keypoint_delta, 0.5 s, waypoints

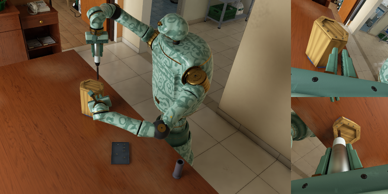R -194 706 1231, 0 100 0, -97 -1 -26, 31. L -172 900 1108, -18 30 94, 93 -27 26, 9. Base. Camera 1133, 6 62 78, 100 -9 0

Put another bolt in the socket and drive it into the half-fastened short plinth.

R518527514472500493531500509 L541509481506589456516605431 B500500500
